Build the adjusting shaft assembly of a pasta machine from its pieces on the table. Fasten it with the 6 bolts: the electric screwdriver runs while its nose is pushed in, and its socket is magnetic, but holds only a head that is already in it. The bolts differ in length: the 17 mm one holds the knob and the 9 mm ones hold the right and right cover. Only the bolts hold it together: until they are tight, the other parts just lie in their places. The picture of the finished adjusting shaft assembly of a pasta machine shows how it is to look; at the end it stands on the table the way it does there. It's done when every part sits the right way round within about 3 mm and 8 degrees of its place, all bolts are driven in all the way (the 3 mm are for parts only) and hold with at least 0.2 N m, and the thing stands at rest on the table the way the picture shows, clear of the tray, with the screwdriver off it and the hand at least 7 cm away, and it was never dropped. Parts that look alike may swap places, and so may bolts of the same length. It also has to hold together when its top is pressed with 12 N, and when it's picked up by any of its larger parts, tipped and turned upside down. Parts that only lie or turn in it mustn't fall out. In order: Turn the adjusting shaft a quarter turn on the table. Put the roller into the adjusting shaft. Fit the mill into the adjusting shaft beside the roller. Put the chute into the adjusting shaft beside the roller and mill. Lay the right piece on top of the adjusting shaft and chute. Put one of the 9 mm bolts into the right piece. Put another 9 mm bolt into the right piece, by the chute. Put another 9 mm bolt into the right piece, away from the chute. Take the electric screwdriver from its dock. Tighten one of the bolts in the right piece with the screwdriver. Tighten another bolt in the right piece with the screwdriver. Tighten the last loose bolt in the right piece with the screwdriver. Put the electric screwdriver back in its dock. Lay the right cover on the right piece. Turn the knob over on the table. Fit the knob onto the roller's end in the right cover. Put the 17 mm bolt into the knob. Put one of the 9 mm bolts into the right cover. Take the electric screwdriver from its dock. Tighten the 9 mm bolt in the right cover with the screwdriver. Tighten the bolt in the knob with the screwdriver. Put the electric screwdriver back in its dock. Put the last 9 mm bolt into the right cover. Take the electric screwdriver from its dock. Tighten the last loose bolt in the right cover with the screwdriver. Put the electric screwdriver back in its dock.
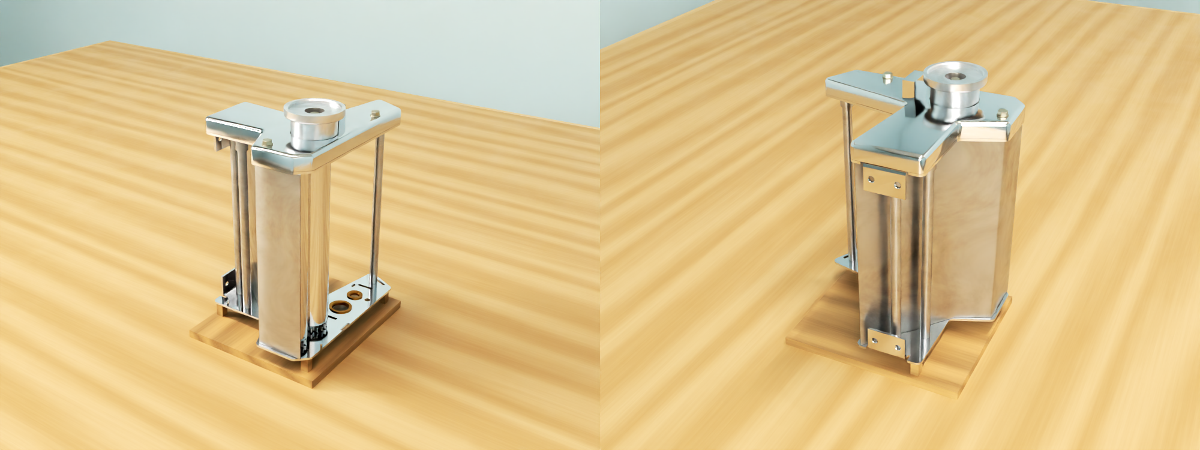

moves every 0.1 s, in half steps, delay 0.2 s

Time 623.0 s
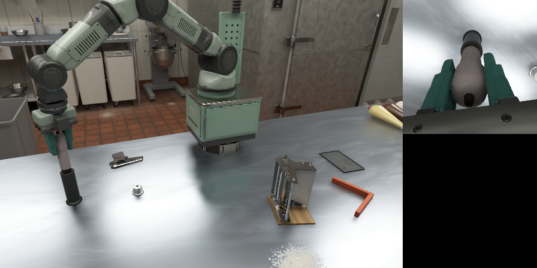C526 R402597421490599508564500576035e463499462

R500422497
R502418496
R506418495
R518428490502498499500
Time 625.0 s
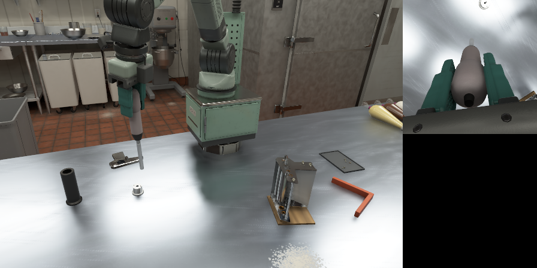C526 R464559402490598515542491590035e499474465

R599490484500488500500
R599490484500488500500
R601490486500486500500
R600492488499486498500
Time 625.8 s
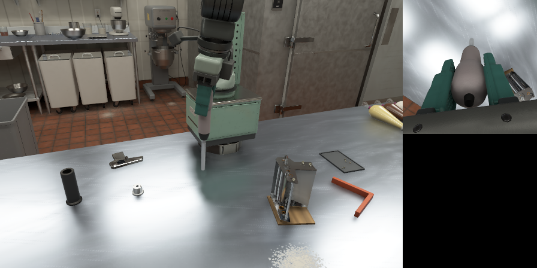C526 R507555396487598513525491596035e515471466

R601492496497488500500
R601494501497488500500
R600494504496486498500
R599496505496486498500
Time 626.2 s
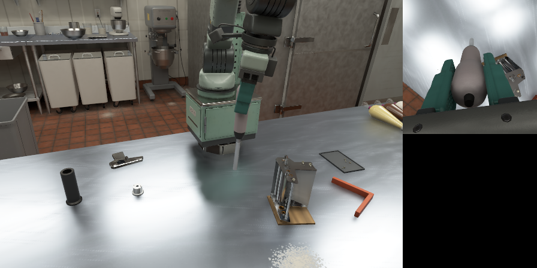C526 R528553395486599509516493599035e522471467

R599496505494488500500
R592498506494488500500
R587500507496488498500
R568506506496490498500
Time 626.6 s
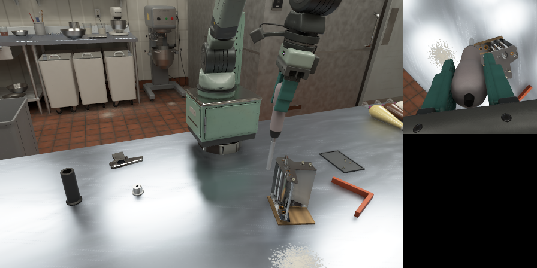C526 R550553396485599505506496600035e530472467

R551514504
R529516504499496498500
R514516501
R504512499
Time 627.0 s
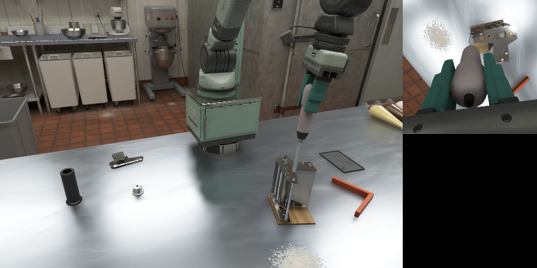C526 R565555397486599501499499600035e536473466

R500506500
hold
hold
R500498500
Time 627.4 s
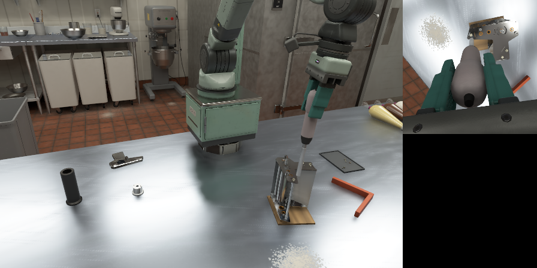C526 R567557397486599500497499600035e536474465

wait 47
R500500500
R497500500
R494502500
R493502501
R493502501
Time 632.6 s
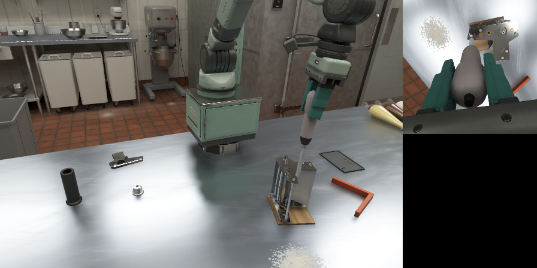C526 R566558397486599500498499600035e536474465

R494502500
R494504500
R496502498
hold
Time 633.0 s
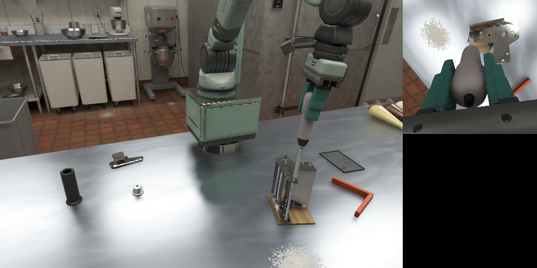C526 R565559397487599500498499600035e536474465

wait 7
R500500500
hold
R498500501
R498500501
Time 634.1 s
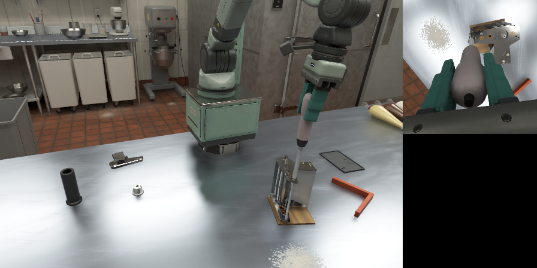C526 R564559397487599500498499600035e536474465

R500500500
R500500500
R500502500
R498502501
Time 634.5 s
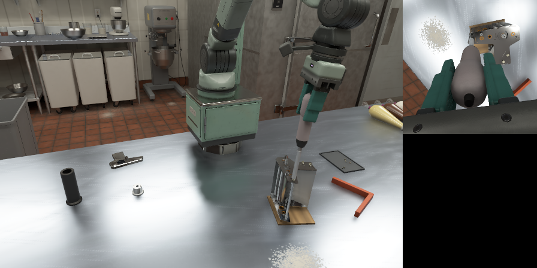C526 R564560397487599500498499600035e536474465

R498502501
hold
R500500500500500503500
R500498500
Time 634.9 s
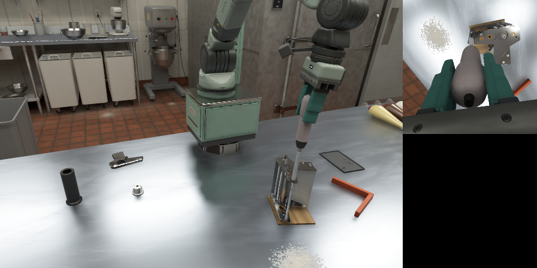C526 R564560397487599500498499600035e535474465

hold
hold
hold
hold
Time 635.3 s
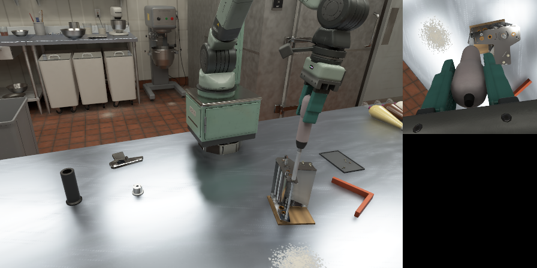C526 R564560397487599500498500600035e536474465

hold
hold
hold
hold
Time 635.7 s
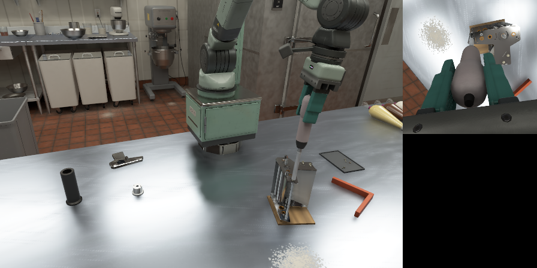C526 R564560397487599500498500600035e536474465

R499498498
R500498497
R502500496
R503500500
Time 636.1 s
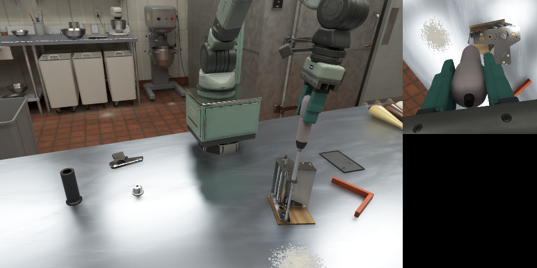C526 R564560397486599500498500600035e536474465

hold
R503502503
R500500503
hold
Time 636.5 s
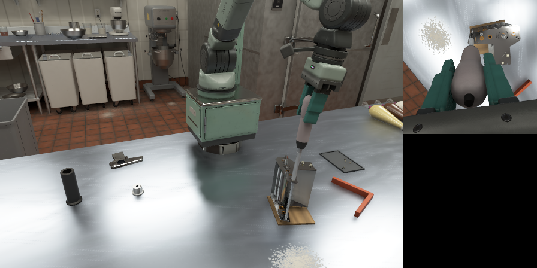C526 R565560397486599500498499600035e536474465

R497500503
hold
R497500503
R496502501
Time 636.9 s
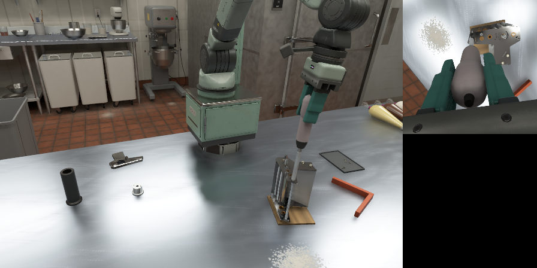C526 R564560398486599500498500600035e536474465

R496500498
hold
R497500497
R499500496
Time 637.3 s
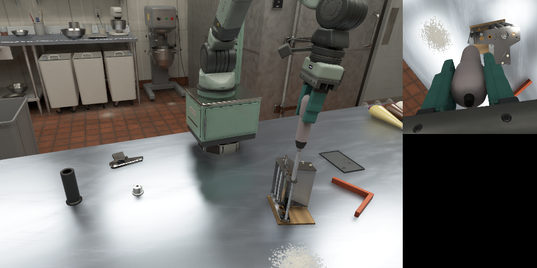C526 R564560398487599500498500600035e535473465

hold
R500500497
R503500497
R504500499
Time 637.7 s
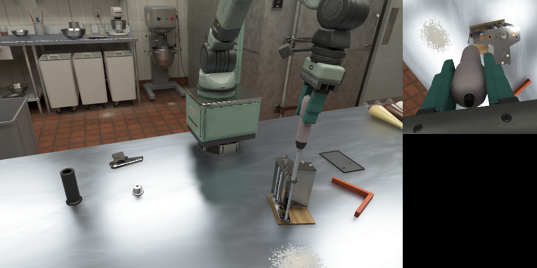C526 R564560397487599501498499600035e535474465

R503500500
R498500501
R497500503
hold
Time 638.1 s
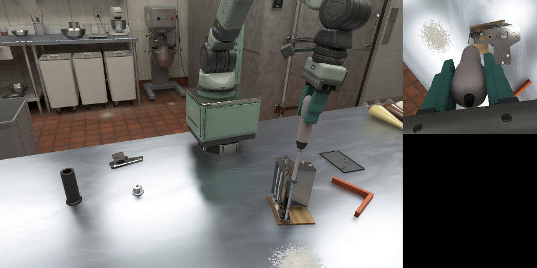C526 R565560397486599501498499600035e536474464

hold
hold
hold
hold
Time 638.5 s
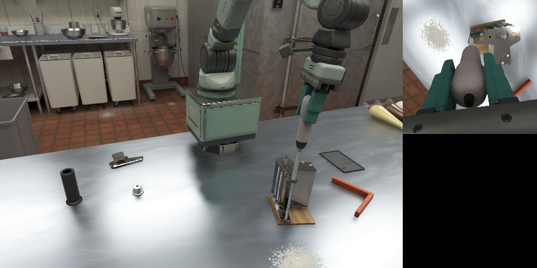C526 R564560397486599500498500600035e536474465

hold
hold
hold
R500502500
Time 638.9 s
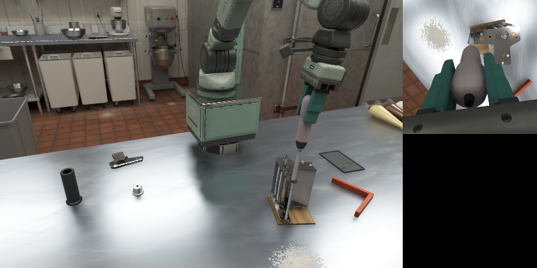C526 R564560397486599500498500600035e536474465

R500504500
R500506500
R500508500
hold
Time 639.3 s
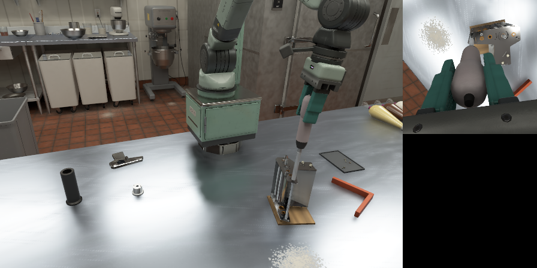C526 R564561397486599500498500600035e536474465

R498506501
hold
R497508500
hold
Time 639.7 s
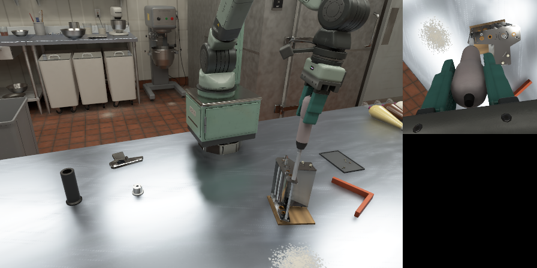C526 R564561397486599500498500600035e536474465

hold
hold
R498508501
hold
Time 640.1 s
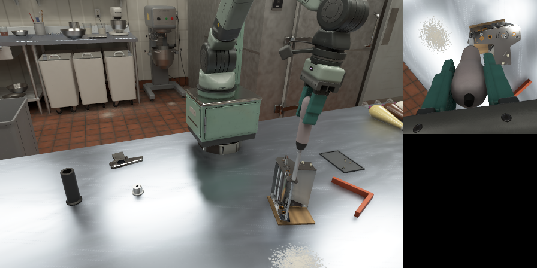C526 R564561397487599500498499600035e536474465

hold
hold
R497508500
hold
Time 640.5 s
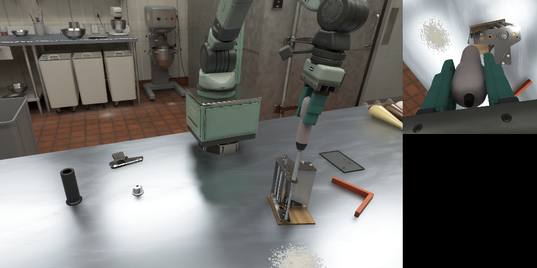C526 R564561397486599500498500600035e536474465

hold
hold
hold
R499508498
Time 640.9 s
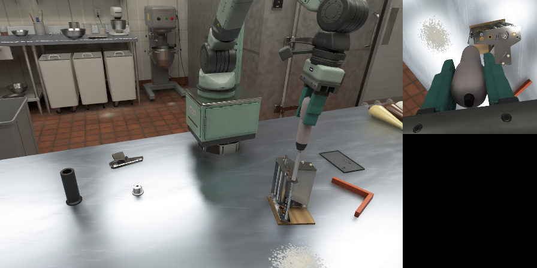C526 R564562397487599500498499600035e536474465

hold
hold
hold
R498508501
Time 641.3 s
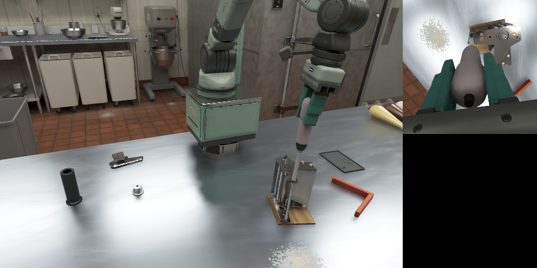C526 R564562397486599501498499600035e536474464

hold
hold
hold
R497508500
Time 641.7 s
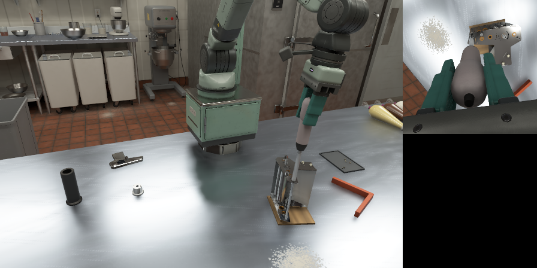C526 R564562397486599500497499600035e536474464

hold
hold
hold
hold
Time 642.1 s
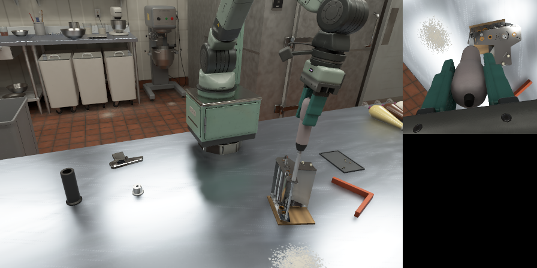C526 R564562397487599500498499600035e536474464

hold
R497508500
hold
hold
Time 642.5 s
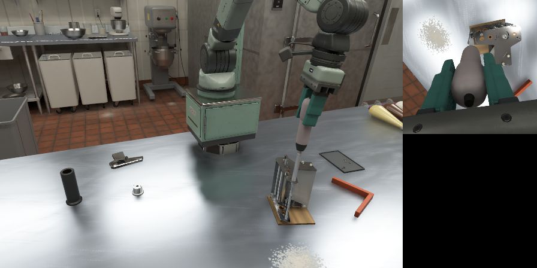C526 R564562397487599500497499600035e536474464

hold
R500508500
hold
hold
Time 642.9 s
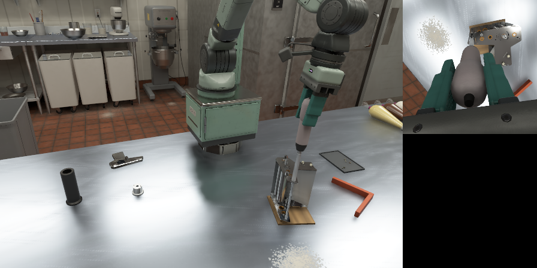C526 R564562397487599500497499600035e536474464

R497508500
hold
hold
hold
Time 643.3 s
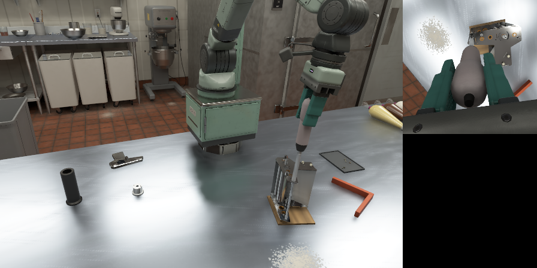C526 R564562397486599500497499600035e536474464

hold
hold
hold
hold
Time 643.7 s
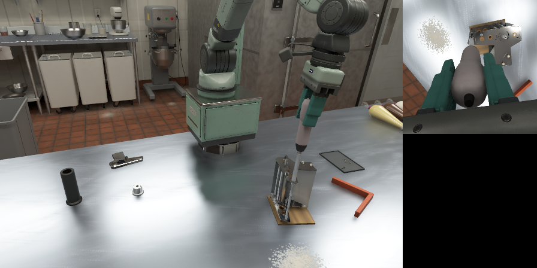C526 R564563397486599500498499600035e536474464

hold
hold
hold
hold
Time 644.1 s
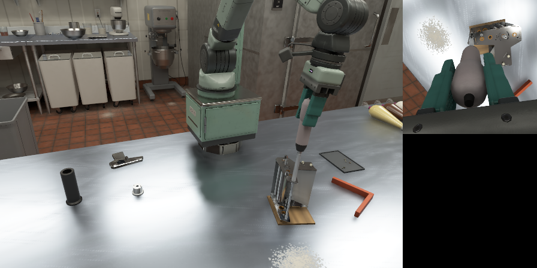C526 R564563397486599500498499600035e536474464

hold
hold
hold
hold
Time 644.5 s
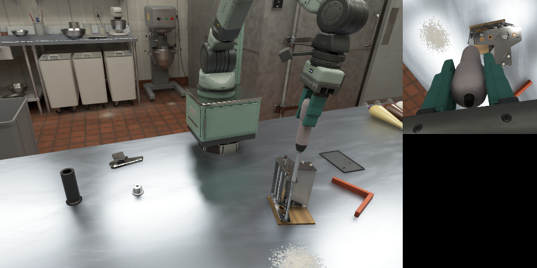C526 R564563397486599500498499600035e536474464

hold
hold
hold
hold
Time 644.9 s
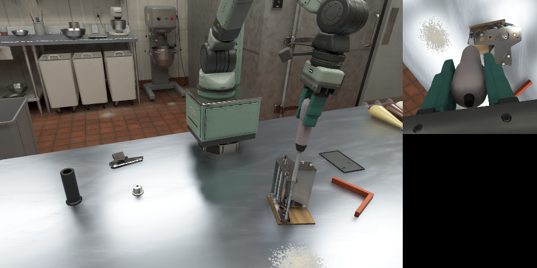C526 R564563397486599500498499600035e536474464

hold
hold
hold
hold
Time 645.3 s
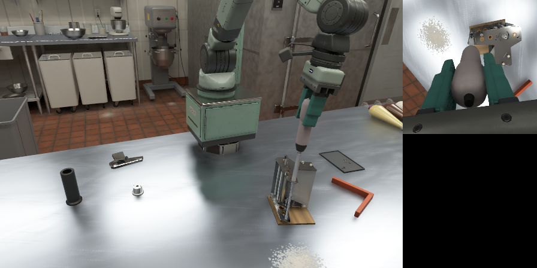C526 R564563397486599500498499600035e536474464

hold
hold
hold
hold
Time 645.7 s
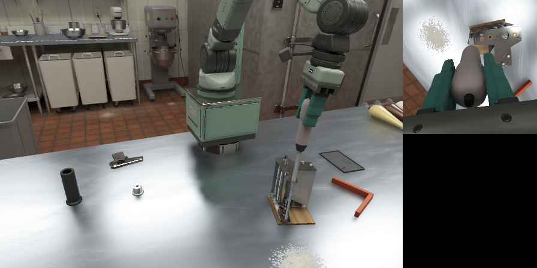C526 R564563397486599500498499600035e536474464

hold
hold
hold
hold
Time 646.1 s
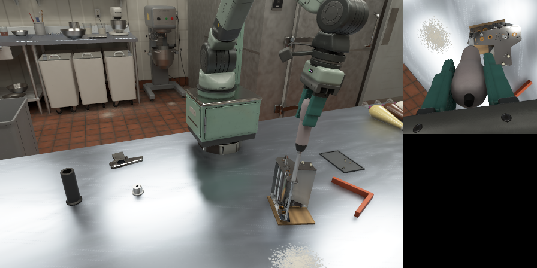C526 R564563397486599500498499600035e536474464

hold
hold
hold
hold
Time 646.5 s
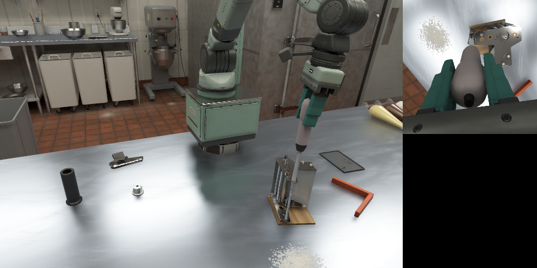C526 R564563397486599500498499600035e536474464

hold
hold
hold
hold
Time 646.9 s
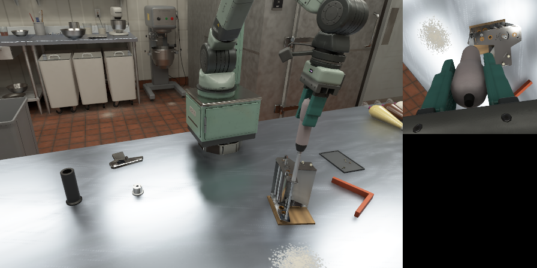C526 R564563397486599500498499600035e536474464

hold
hold
hold
hold
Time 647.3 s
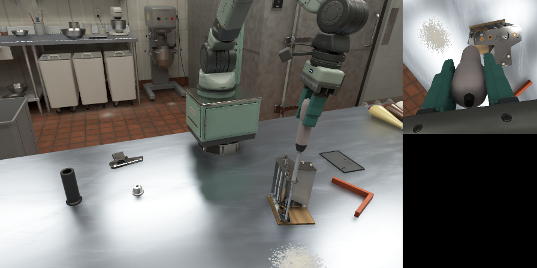C526 R564563397486599500498499600035e536474464

hold
hold
hold
hold
hold
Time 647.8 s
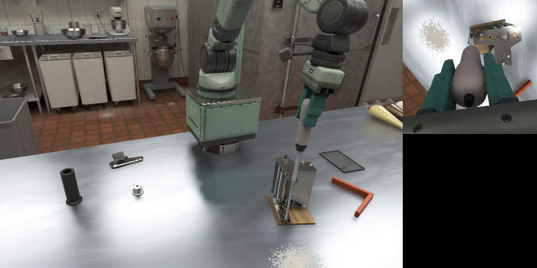C526 R564563397486599500498499600035e536474464

hold
hold
hold
hold
